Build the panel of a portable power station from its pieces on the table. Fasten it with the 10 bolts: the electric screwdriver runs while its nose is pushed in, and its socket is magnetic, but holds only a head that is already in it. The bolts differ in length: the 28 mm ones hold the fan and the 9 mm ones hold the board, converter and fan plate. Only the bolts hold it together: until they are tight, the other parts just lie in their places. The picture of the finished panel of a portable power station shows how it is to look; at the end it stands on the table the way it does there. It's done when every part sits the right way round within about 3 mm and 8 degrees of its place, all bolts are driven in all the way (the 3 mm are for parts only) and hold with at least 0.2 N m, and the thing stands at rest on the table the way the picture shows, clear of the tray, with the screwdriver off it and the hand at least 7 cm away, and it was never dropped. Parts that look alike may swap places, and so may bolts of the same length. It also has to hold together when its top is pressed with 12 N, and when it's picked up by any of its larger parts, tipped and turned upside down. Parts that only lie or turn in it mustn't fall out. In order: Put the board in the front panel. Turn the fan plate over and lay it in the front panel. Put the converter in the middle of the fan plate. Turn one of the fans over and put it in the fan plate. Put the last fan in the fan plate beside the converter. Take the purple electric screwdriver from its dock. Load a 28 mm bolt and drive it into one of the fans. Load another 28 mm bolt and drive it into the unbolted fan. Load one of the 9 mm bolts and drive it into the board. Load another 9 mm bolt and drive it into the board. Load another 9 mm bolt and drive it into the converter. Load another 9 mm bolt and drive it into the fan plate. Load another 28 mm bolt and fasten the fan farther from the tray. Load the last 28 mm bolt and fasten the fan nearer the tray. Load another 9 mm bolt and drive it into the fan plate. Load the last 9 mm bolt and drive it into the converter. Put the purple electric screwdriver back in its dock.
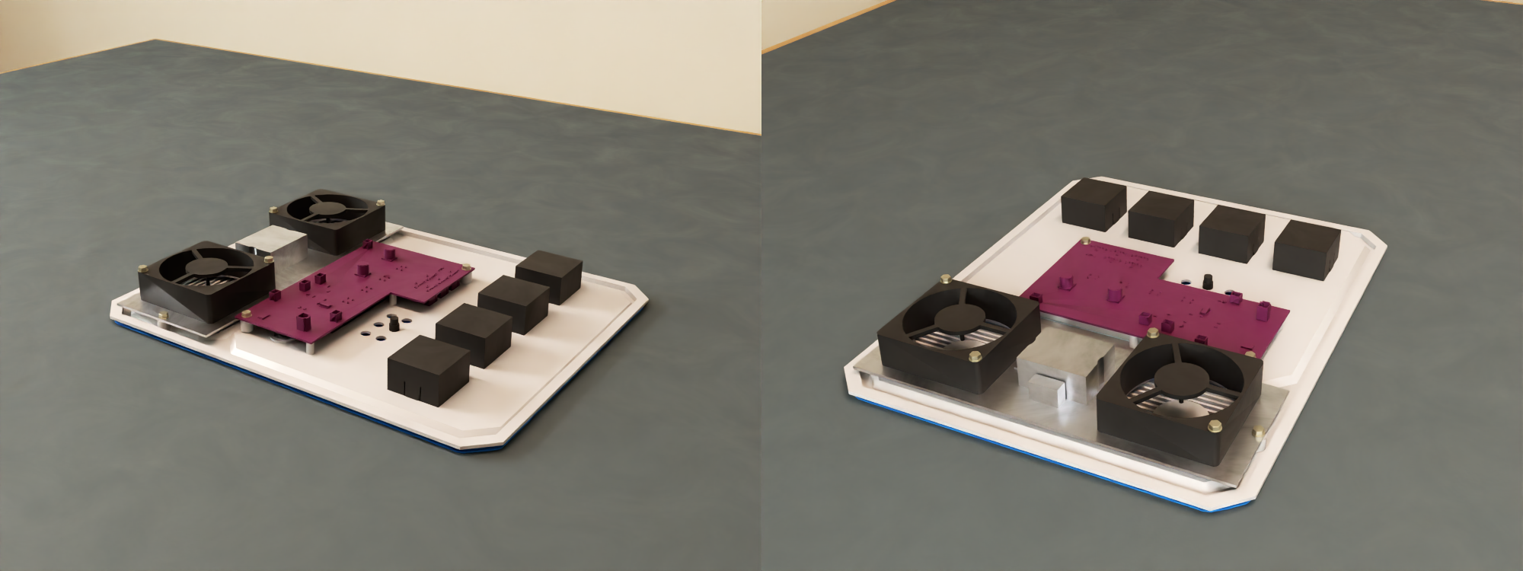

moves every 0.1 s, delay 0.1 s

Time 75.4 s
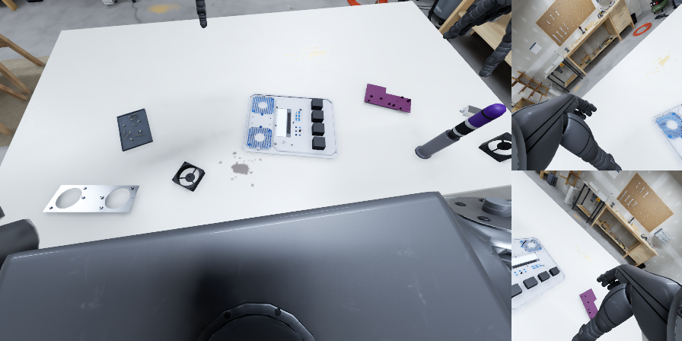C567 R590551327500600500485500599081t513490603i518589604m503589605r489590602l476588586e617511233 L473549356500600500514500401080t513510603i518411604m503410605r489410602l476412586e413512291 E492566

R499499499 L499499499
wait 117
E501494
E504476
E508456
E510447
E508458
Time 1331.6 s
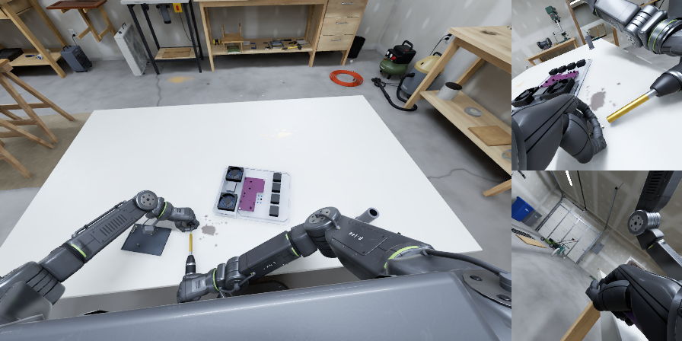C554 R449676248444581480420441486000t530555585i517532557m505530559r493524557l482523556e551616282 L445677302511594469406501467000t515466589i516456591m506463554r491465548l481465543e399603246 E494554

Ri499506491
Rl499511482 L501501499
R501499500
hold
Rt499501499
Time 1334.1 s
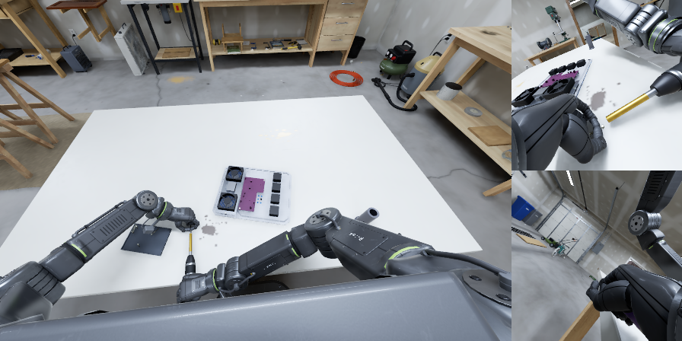C554 R449676249444581481420442485000t529555585i517532557m505530559r493524557l483523556e552616282 L445677302511594469406501467000t516466589i516456591m506463553r491464547l481465543e399603247 E494554

Rm500507484 L501502499
Rt499502499
Rl499511482
Rr498510486
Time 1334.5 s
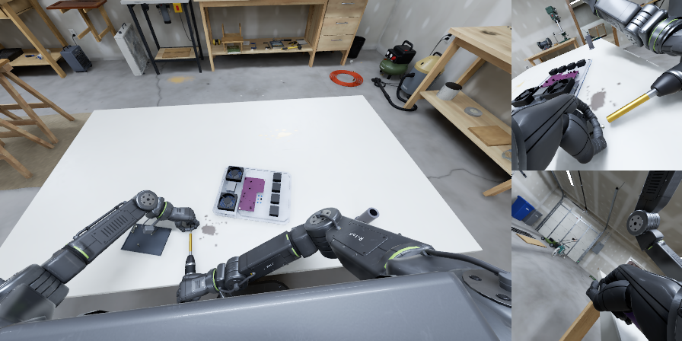C554 R449676249444581481420442485000t529555585i517532557m505530559r493524557l483524556e552616282 L445677302512594469406501467000t516466589i516456591m506463553r491464547l481465543e400605246 E494554

Ri500505490
Rl498511483
hold
hold
hold
hold
Rm499507484
hold
hold
hold
Rt500501499
hold
hold
Rl498511483
hold
hold
Rr499510486
hold
hold
hold
hold
Rt499502500
Rl499511482
Rm500507484
hold
Ri499505490
hold
Rt498502498
hold
hold
hold
hold
hold
hold
hold
hold
hold
hold
Rt499501499
hold
hold
hold
hold
hold
hold
hold
Rt500501500
hold
hold
hold
hold
Rt499502499
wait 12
R500501500 L501501499
R499503502 L501500499
R498505503 L500499499
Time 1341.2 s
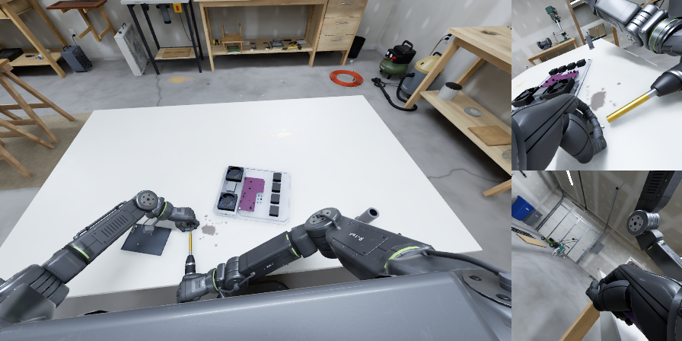C554 R449676249444581481420442485000t530555586i517532557m505530559r493524557l482524556e552616282 L445677302512594469406501467000t516466589i516456590m506463553r491464547l481465543e400605246 E494554

R498504504
R500503503
R500502503m499507484
hold
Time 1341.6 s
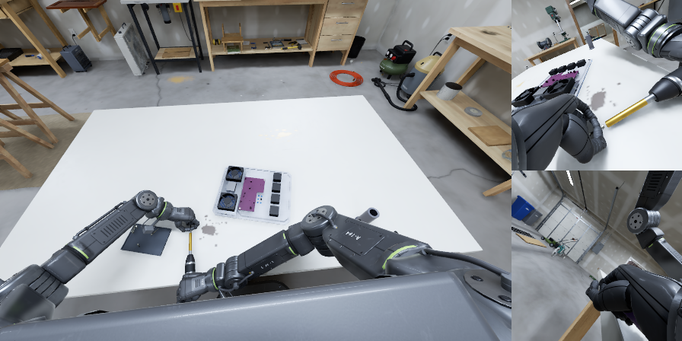C554 R448677250444581481420441485000t530555586i517532557m505530559r493524557l482524556e549615283 L445676302511594469406501467000t516466589i516455591m506463553r491464547l481465543e400605245 E494554

R500501503
R500501503t498502499 L501500499
R500500504
R500500504
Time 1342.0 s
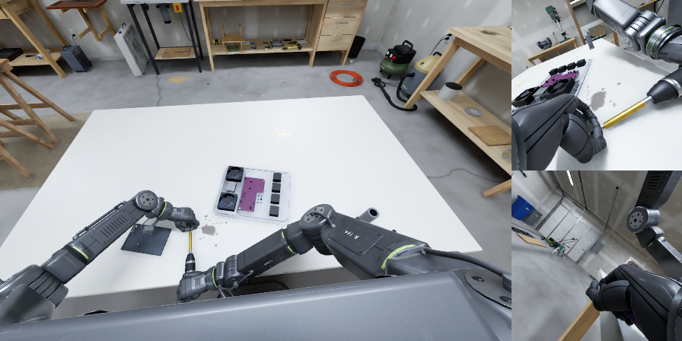C554 R448678250444581481420441485000t530555586i517532557m504530559r493524557l482524556e548614283 L444676302511594469406501467000t516466590i516455591m506463553r491464547l481465543e400605245 E494554

R500499504
R500499504m500507484
R500499504i500505489
R500499505
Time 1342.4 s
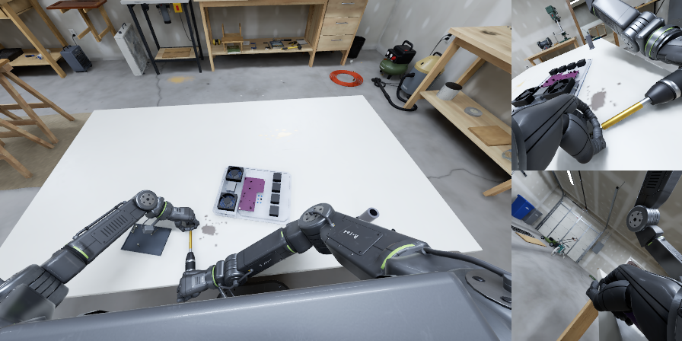C554 R448678252444581481420442485000t529555586i517532557m504530559r493524557l482524556e548614284 L444676302511594469406501467000t515466589i516455591m506463553r491464547l481465543e400605245 E494554

R500499505
R500499505
R500500505
R500500505t499502499
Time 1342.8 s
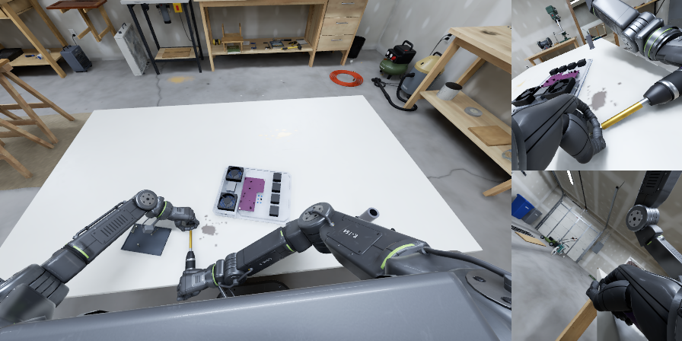C554 R448678252444581482420442485000t529555586i517532557m505530559r493524557l483524556e547614284 L444676302511594469406501467000t515465589i516455591m506463553r491464547l481465543e400605246 E494554

hold
R500499503
R499497502r498510486 Lt502497499m500500501r500501501l501501501
hold
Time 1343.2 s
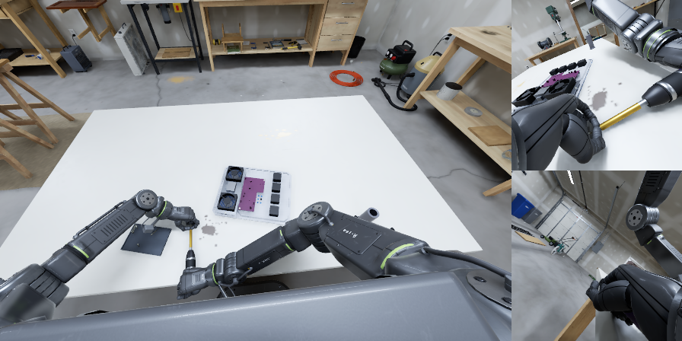C554 R447679253444581482420442485000t529555586i517532557m505530559r493524557l483524556e547613284 L444676302511594469406501467000t514465589i516454591m506463553r491464547l481465543e400605246 E494554

R500496501t499502498
R502497502
Lr500499499l500500499
R502499502 Lm500500499
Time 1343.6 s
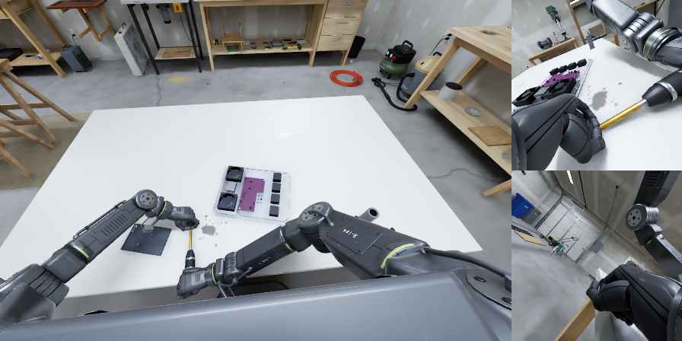C554 R447678253444581482420442485000t529555585i517532557m505530559r492524557l483524556e547613284 L444676302511594469406501467000t514465589i516454591m506463554r491465548l482466544e400605246 E494554

R501500502
R500500501
R501500499
R501499498i499505490
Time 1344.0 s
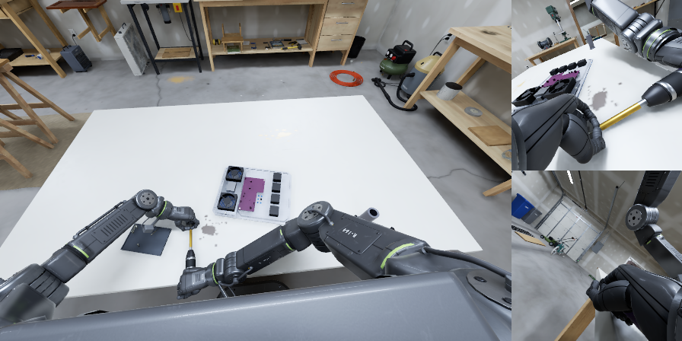C554 R447678253444581482420442485000t529555585i517532557m505530559r492524557l483524556e547613284 L444676302511594469406501467000t514465589i516454591m506463553r491464547l482465543e400605246 E494554

R502498496t500501500
hold
hold
Ll500499500
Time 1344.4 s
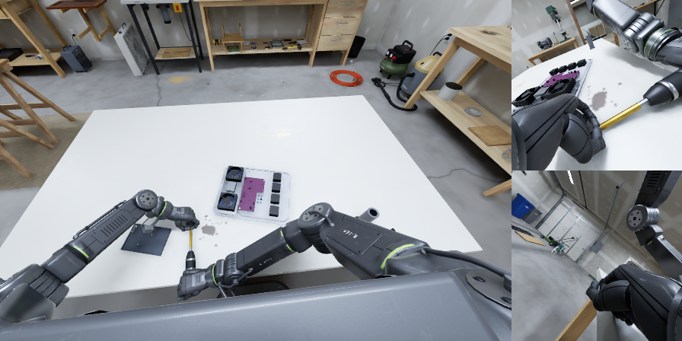C554 R448678252444581482420442485000t530555585i517532557m505530559r492524557l482524556e547614284 L444676302511594469406501467000t514465589i516454591m506463553r491464547l482465543e400605246 E494554

R501499499
Rt499502499
R501499499
Rr499511486
Lt503496499
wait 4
Lt502497499i500504499
R501499498 Lt500499500i500501500
R501498497 Lt500501500i500499500
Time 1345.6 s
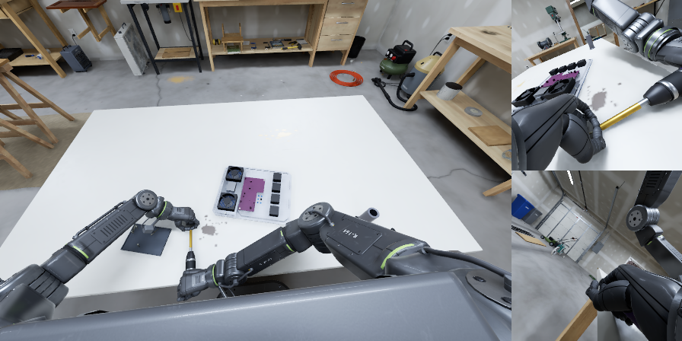C554 R448678252444581482420442485000t530555586i517532557m505530559r493524557l482524556e547614284 L444676302511594469406501467000t515465590i516455591m506463553r491464547l481465543e400605245 E494554

R501498496 Lt500502500i500498500
R502498496 Lt500503500i500497500
R502497495
R502496494
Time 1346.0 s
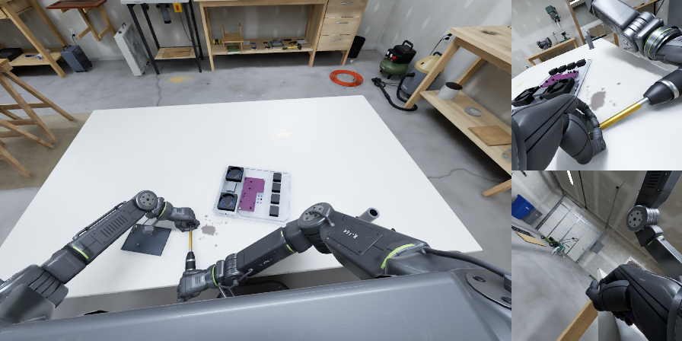C554 R448678251444581481420442485000t530555586i517532557m505530559r493524557l482524556e548614284 L445677302511594469406501467000t514467589i516453591m506463553r491464547l481465543e400605245 E494554

R502495494
R502495494t498502499
R502496495 Lt500501501
hold
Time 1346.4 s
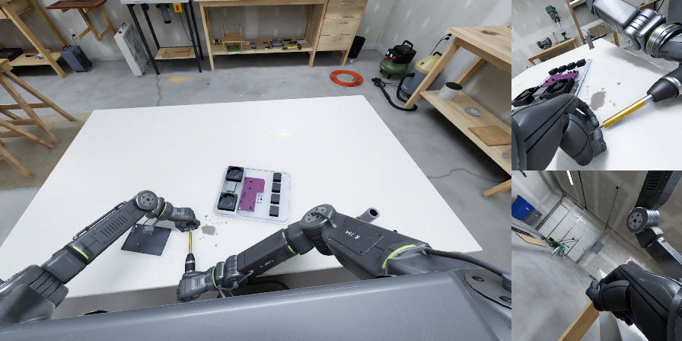C554 R448677250444581481420442485000t530555586i517532557m505530559r493524557l482524556e549615283 L445677302511594469406501467000t514468589i516451591m506463553r491464547l481465543e400605245 E494554

Ri500506490
hold
Lt501501500
hold
hold
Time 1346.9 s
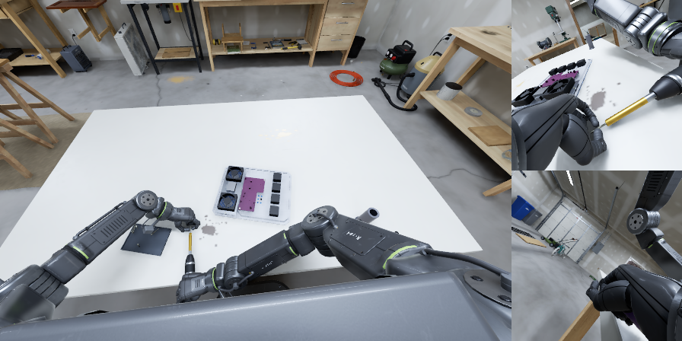C554 R448677249444581481420442485000t529555586i517532557m505530559r493524557l482524556e550615282 L445677302511594469406501467000t515468590i516451591m506463553r491464547l481465543e400605245 E494554

Lt500501500
hold
hold
hold
R501499500 Lt499500500
Rt499502498
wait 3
Lt500499501
Rt500502500m500507483
hold
Lt499499500
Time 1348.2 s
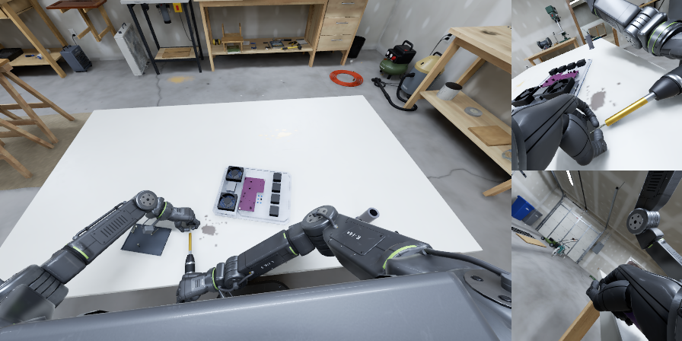C554 R448677249444581481420442485000t530555586i517532557m505530559r493524557l482524556e550615283 L445677302511594469406501467000t515468590i516451591m506463553r491464547l481465543e400605245 E494554

hold
Rt499502499
hold
hold
hold
hold
hold
hold
Lt500501500
hold
Rt498501498m499507484
hold
hold
hold
hold
hold
hold
hold
Rt499502500m500507484
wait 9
Lt500500501
Rt500502499
hold
hold
Rt499502499
hold
hold
hold
hold
Rt499502498
hold
Ri499506491
hold
hold
hold
Rt499501500
hold
Lt500501501
hold
hold
hold
hold
hold
hold
hold
R502497496t498501499 Lt500503501i500499500
R504493488i500506490
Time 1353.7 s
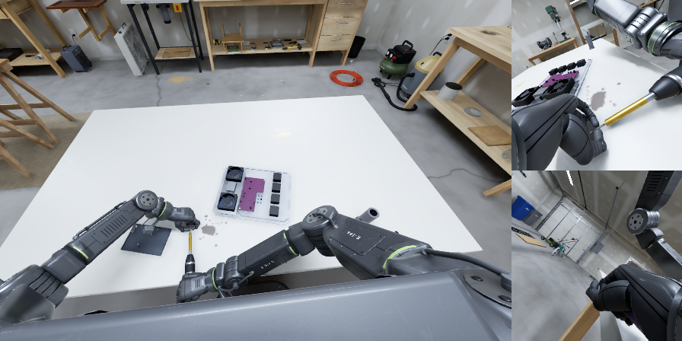C554 R448677249444581481420442485000t530555585i517532557m505530559r493524557l482524556e550615282 L445677302511594469406501467000t515468590i516451591m506463553r491464547l481465543e400605245 E494554

R506483482499502502500 L501498499t500502501
R508470480497506504500 L501495499
R508457487494510508500 L501491500t500502501
R508449497492514511500 L501488501t500501500m500500501r500501501l500501501
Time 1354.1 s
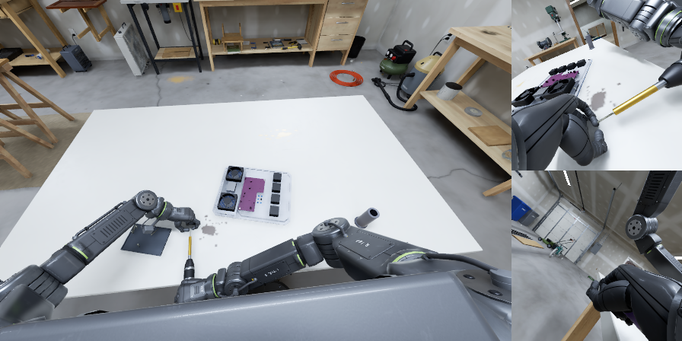C554 R450671244442579481421440489000t529555585i517532557m505530559r493524557l482524556e556619277 L445676301511594469406501467001t515470591i516451591m506463553r491464547l481465543e400604245 E494554

R507449507491517513500 L501485503i499499500m500501505r500500503l500500502
R502455514490519513500t499501500 L500484507t500501499m500502506r500501504l500501503
R496462518490519513500e511506471 L499483510t500501500m500501506l501502505
R491468522490519514500e500503484 L499482513m500500505r500503504l501501503
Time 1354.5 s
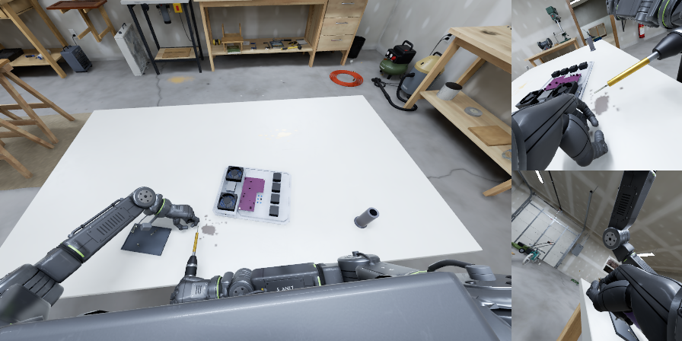C554 R450656247430569484429430509000t529555585i517532557m505530559r493524557l482524556e569626259 L444672303511594469406500467001t515471590i515450591m506464558r491465550l481465545e399603246 E494554

R489471524490519514500 L500482516r500501504l500500502
R488472527489519515500 L502482519501500500500r500501503l500500501
R489473529489519514500t500502499 L506482520502499500500l500500501
R491473531489520514500 L510484521503499500500r500500501
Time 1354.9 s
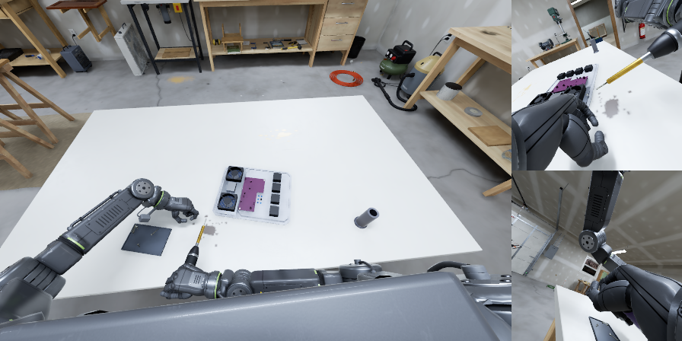C554 R447647254418557491443423530000t529554586i517532557m505530559r493524557l482524556e569627254 L444667308511595469406501467002t515472591i515449591m506464562r491466554l482466548e399602248 E494554

R492473533489520514500 L514486520504498500500l500500501
R494473535489520514500 L517488520505498500500m499500501
R496473536489519514500 L519490519506498499500
R498473537489519514500 L521491519506498499500
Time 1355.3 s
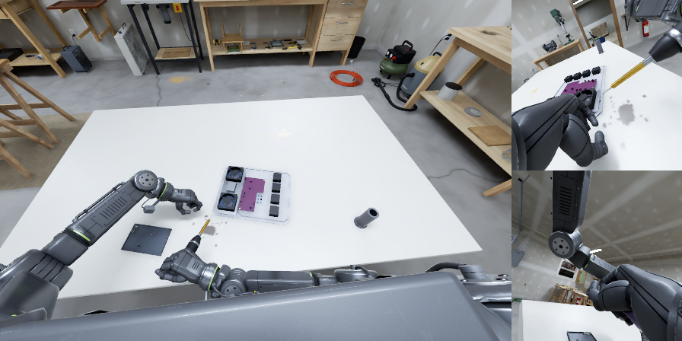C554 R444639265410544503463422550000t530555586i517532557m505530559r493524557l482524556e566628251 L448663315512596473406502465002t515472591i515449591m505464562r491466555l481466549e400602252 E494554

R501473539490519514500t499502499 L521491519507498499500l501501501
R502473540489520514500 L521491519506498500500
R505474542489520513500 L521492519506497500500
R506474544489520513500 L521492518506497500500
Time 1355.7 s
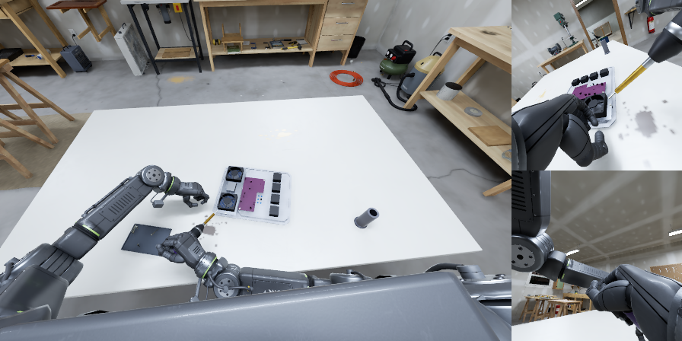C554 R443630278407532516486425564000t530555586i517532557m505530559r493524557l482524556e562629249 L454660321513597480407505464002t515472591i515449591m505464562r491466555l482467550e403603255 E494554

R508475545489519513500 L521492518507497499500
R510475545489519514500 L521492518507498499500
R513476546489519514500 L521492519507498499500
R515476546489520514500 L521492519506498500500
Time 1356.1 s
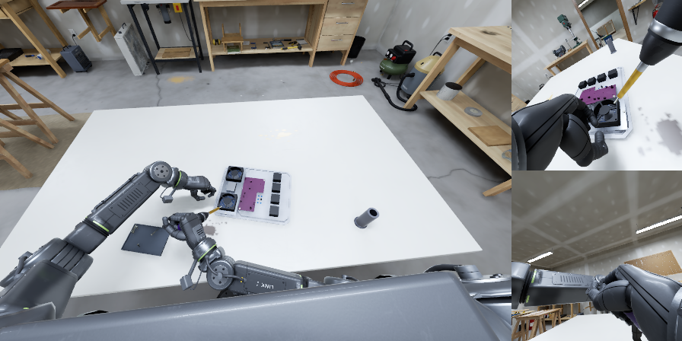C554 R445623292408521532510433574000t530555586i517532557m505530559r493524557l482524556e557629246 L460658327514598487408508462002t515472591i515449591m505464562r491466555l482467550e406604258 E494554

R517478546489520514500 L522491519506497500500
R520479546489520513500 L522491519506497500500
R522481546489519513500e483498507 L522491518507497499500
R524483546488519513500e487497518 L521492518507498499500
